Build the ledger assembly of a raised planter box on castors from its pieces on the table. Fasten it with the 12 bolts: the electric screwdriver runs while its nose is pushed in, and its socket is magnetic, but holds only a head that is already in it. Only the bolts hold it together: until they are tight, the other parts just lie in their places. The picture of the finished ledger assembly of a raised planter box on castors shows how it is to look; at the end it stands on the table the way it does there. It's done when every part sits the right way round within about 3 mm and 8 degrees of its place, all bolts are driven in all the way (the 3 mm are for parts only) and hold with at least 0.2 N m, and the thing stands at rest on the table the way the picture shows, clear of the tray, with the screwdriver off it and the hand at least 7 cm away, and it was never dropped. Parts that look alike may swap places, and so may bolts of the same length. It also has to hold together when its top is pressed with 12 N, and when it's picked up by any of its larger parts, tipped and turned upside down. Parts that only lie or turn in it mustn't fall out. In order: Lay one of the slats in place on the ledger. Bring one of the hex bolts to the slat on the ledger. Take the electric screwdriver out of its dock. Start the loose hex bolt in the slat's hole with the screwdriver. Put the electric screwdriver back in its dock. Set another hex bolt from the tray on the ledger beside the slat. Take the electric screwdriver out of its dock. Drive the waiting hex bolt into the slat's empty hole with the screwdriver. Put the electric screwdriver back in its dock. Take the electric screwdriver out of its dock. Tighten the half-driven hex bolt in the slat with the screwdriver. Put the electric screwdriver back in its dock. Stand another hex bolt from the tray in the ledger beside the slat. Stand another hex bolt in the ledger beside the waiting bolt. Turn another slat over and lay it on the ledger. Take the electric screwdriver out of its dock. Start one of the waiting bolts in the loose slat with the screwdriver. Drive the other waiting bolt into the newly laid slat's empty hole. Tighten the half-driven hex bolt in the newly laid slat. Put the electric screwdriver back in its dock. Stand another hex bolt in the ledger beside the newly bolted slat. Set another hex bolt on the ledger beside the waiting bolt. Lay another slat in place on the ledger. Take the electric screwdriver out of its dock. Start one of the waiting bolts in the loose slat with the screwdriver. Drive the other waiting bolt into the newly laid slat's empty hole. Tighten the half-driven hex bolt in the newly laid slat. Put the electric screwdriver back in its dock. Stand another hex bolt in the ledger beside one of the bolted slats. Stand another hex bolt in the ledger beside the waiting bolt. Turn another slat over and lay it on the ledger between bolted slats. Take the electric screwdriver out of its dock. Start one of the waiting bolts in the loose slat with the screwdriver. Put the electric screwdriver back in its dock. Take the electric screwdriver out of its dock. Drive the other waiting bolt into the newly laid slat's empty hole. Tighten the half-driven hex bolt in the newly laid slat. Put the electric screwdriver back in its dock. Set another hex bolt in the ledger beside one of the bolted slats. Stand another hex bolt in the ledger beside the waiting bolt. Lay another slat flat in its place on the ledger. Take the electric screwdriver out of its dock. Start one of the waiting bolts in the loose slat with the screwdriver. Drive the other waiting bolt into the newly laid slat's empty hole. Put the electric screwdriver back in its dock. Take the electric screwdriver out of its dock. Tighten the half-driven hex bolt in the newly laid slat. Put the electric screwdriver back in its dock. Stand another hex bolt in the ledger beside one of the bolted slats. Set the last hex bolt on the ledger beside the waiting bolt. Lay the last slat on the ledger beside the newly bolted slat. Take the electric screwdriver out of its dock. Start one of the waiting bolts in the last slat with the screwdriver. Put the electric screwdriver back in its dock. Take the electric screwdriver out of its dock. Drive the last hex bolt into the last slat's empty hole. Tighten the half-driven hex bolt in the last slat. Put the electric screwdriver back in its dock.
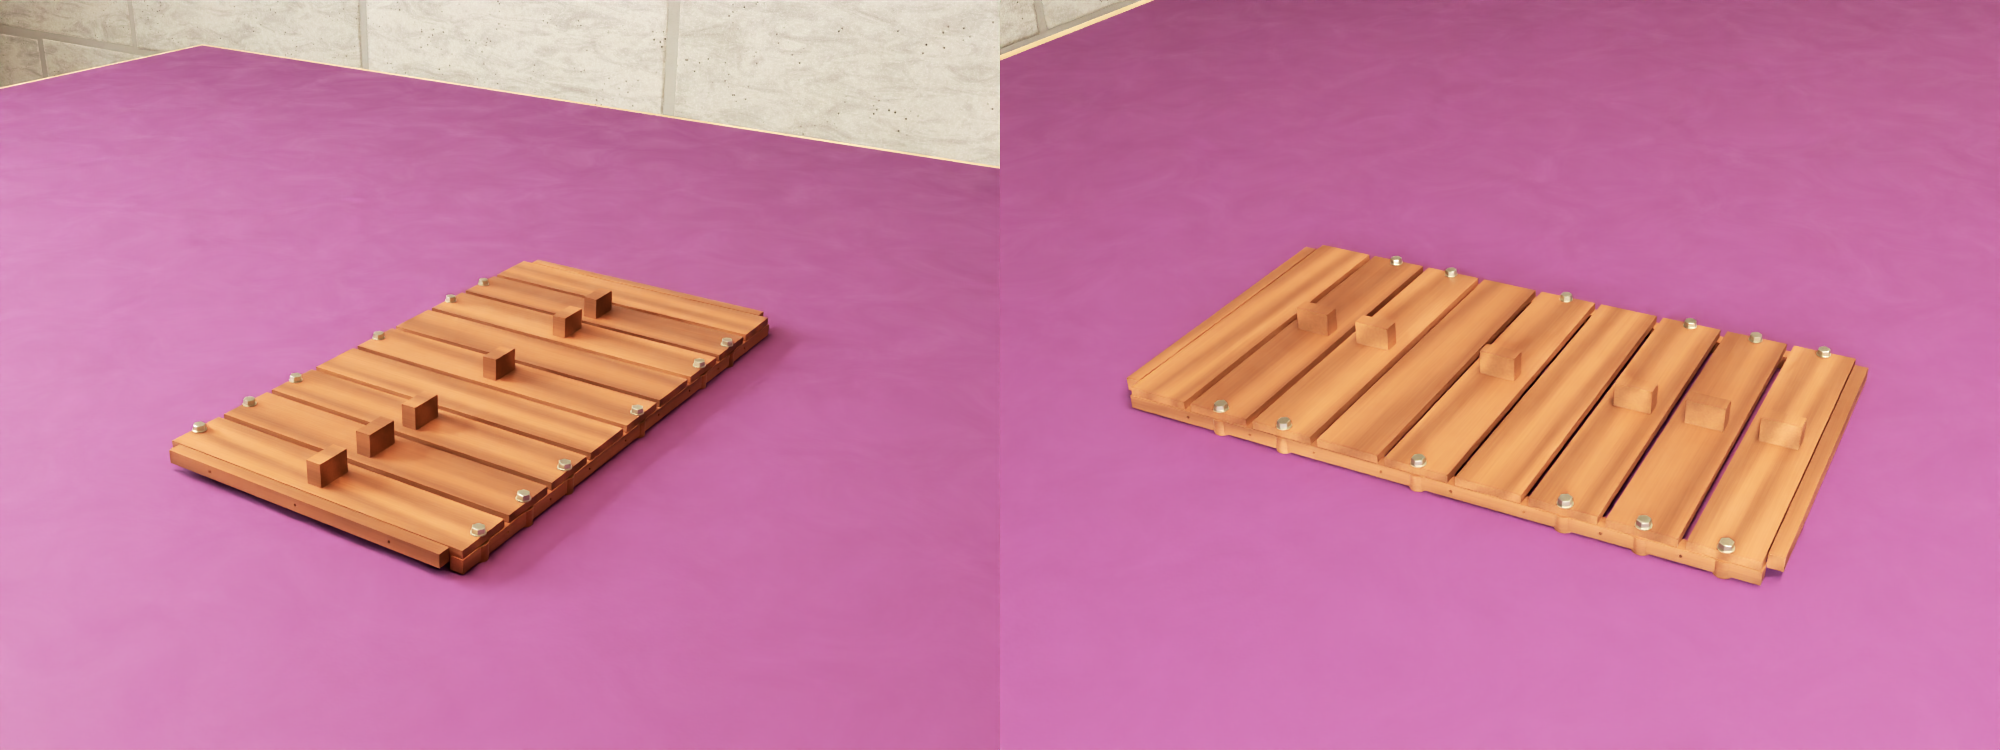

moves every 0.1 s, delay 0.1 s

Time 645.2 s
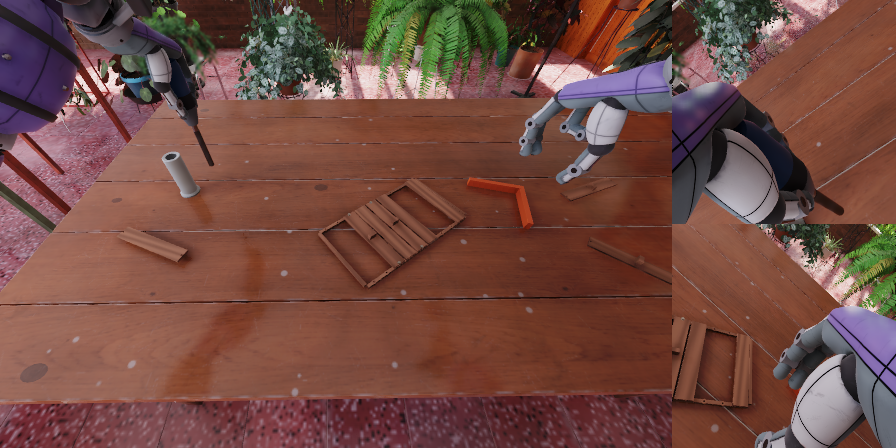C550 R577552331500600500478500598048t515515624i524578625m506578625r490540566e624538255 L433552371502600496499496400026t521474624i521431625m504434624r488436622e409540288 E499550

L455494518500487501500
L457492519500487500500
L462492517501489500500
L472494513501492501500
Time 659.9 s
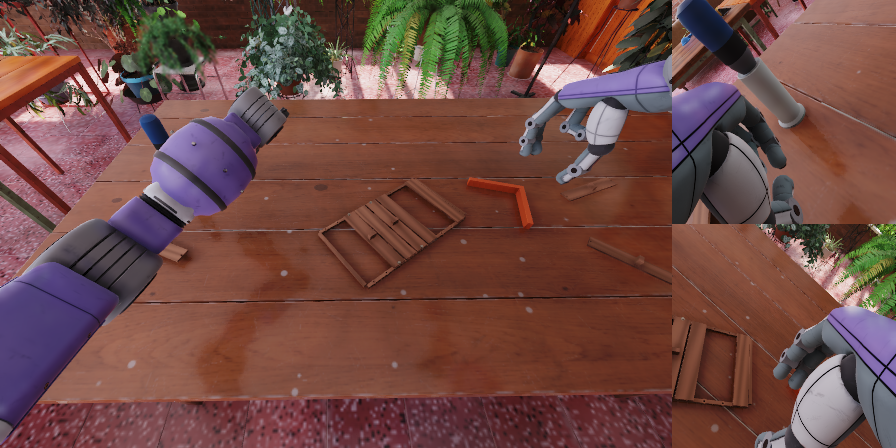C550 R577552331500600500478500598048t515515624i524578625m506578625r490540566e624538255 L444595367491600503594509467003t517466605i518440608m506457574r490460566e435562292 E499550

hold
B501498499
B502496497
B502493495
B503491493
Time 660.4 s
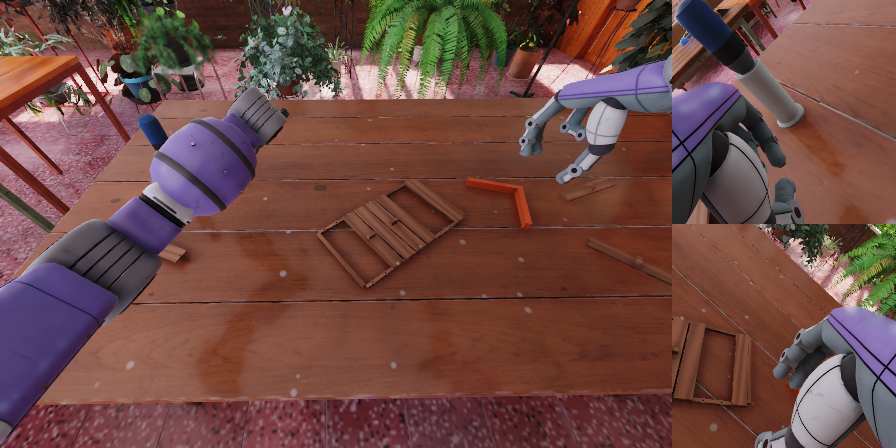C550 R577551331500600500478500598048t515515624i524578625m506578625r490540566e624538255 L444595367491600503594509466004t518467606i518439608m506457575r490460566e436562292 E499550

B504489491
B505486489
B506484488
B507482486
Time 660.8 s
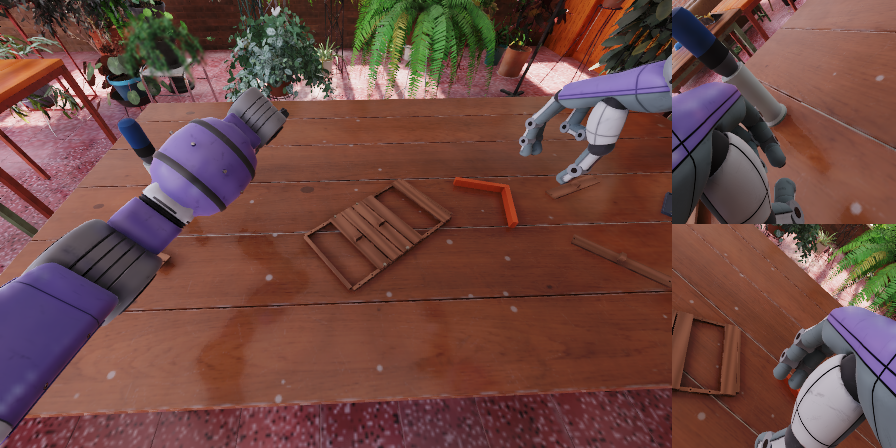C550 R577551331500600500478500598048t515515624i524578625m506578625r490540566e624538255 L444595367491600503594509466004t518467606i518439608m506457575r490460566e436562292 E499550

B507480484
B508478483
B508475482
B509473480
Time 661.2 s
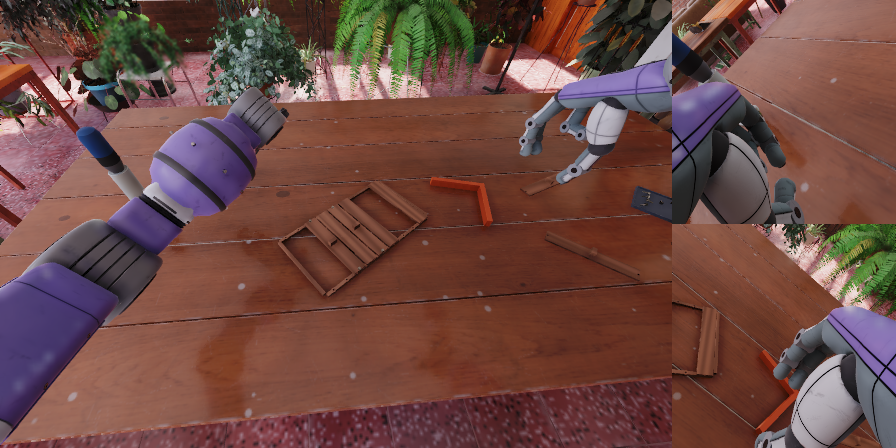C550 R577552331500600500478500598048t515515624i524578625m506578625r490540566e624538255 L444595367491600503594509466004t518467606i518439608m506457575r490460566e435562292 E499550

B510472478
B511471477
B511468476
B511467476
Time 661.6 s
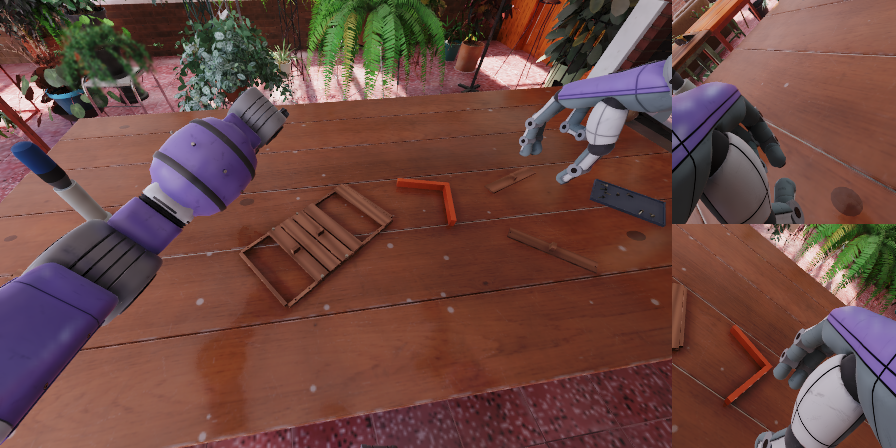C550 R577551331500600500478500598048t515515624i524578625m506578625r490540566e624538255 L444595367491600503594509466004t518467606i518439608m506457575r490460566e436562292 E499550

B512466474
L500500500 B513464472
B513462471
B513462471
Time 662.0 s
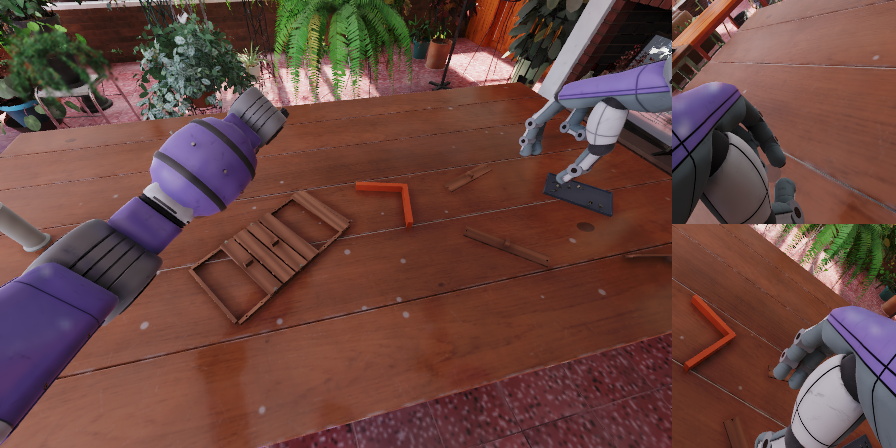C550 R577551331500600500478500598048t515515624i524578625m506578625r490540566e627538254 L444595367491600503594509466004t518467606i518439608m506457575r490460566e439562294 E499550

B513461471
B513460470
B514459469
B514460469
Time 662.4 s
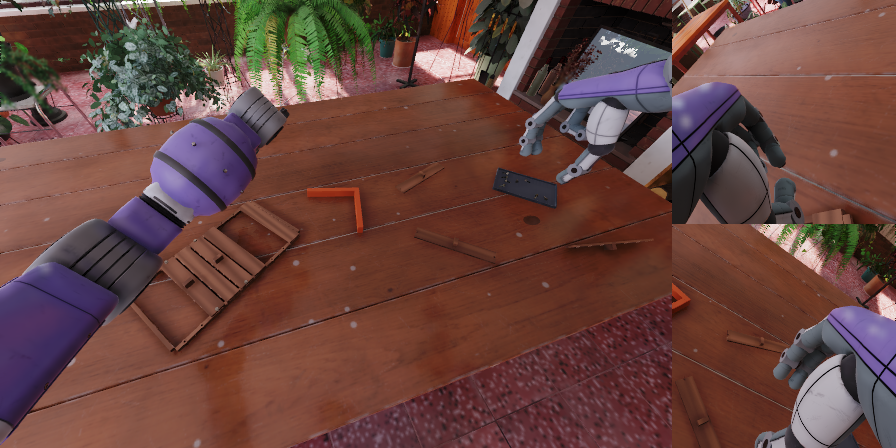C550 R577551331500600500478500598048t515515624i524578625m506578625r490540566e624538255 L444595367491600503594509466004t518467606i518439608m506457575r490460566e436562292 E499550

B514459469
B514459469
B514459469
B514459468
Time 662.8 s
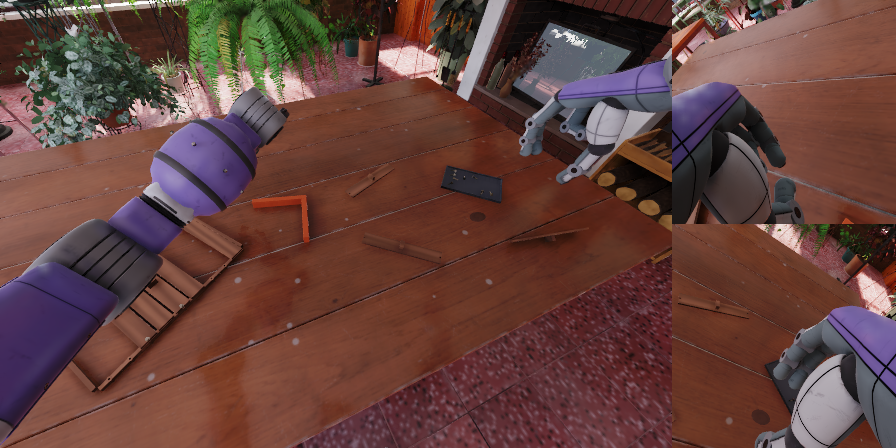C550 R577552331500600500478500598048t515515624i524578625m506578625r490540566e624538255 L444595367491600503594509466004t518467606i518439608m506457575r490460566e436562292 E499550

B514459469
B514460469
B514459469
B513461471
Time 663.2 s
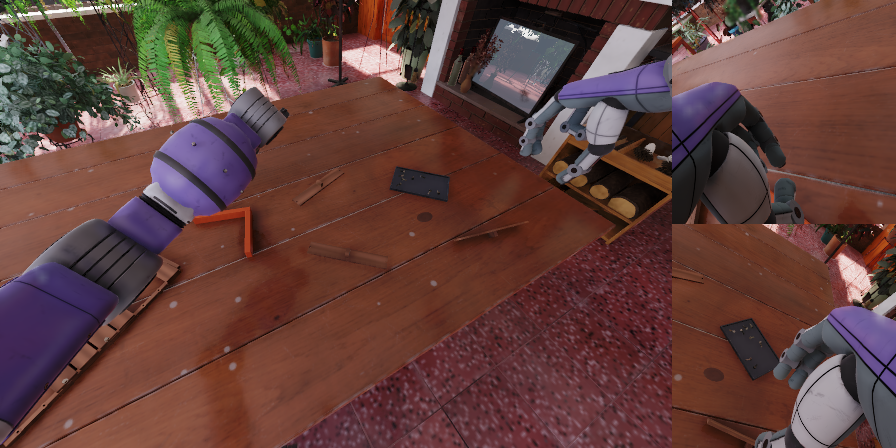C550 R577551331500600500478500598048t515515624i524578625m506578625r490540566e624538255 L444595367491600503594509466004t518467606i518439608m506457575r490460566e436562292 E499550

B513461471
B513462471
B513463472
B512465473
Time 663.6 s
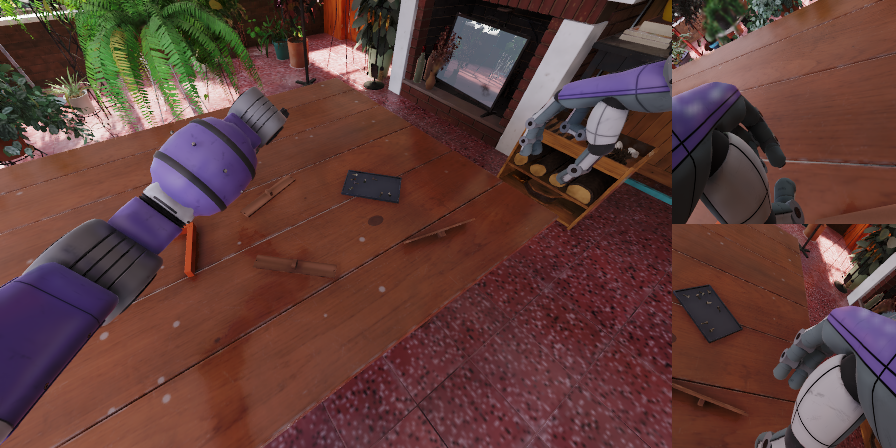C550 R577552331500600500478500598048t515515624i524578625m506578625r490540566e624538255 L444595367491600503594509466004t518467606i518439608m506457575r490460566e435562292 E499550

B512466474
B511468476
B511469476
B510471478
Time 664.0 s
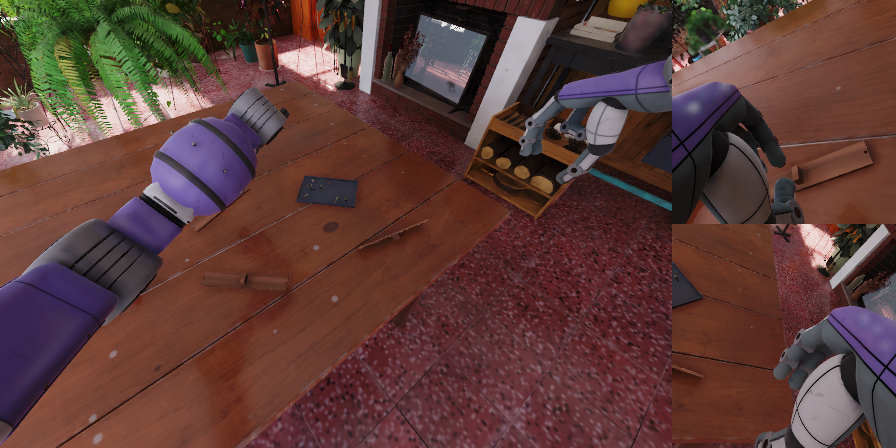C550 R577552331500600500478500598048t515515624i524578625m506578625r490540566e624538255 L444595367491600503594509466004t518467606i518439608m506457575r490460566e436562292 E499550

B510472479
B509475481
B508476482
B507479483
